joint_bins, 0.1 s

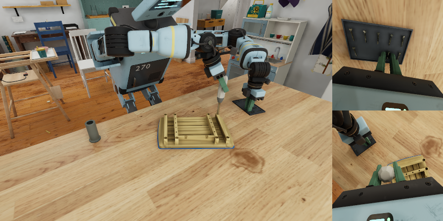R joints 141 8 -100 81 97 -58 23, 595 91 181, 32 39 -86, 78 -63 0, 30. L joints 129 39 -110 76 -82 76 -76, 616 289 15, 0 0 -100, 93 -37 0, 13. Torso joints 306. Base. Camera 1020 -490 506, -70 46 -55, 56 83 -1

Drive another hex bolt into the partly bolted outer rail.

128 128 128 128 128 128 128 0 128 128 128 128 128 128 128 30 128 128 128 128
